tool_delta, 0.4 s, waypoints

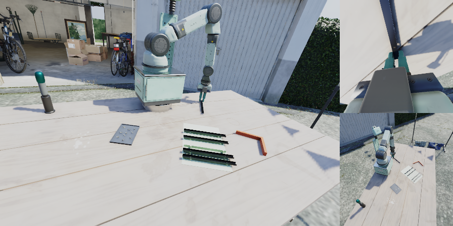R 289 430 1073, 1 100 1, -99 0 13, 14. Camera 451, 5 47 88, 99 -11 0

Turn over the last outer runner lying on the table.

R510495402498453493498
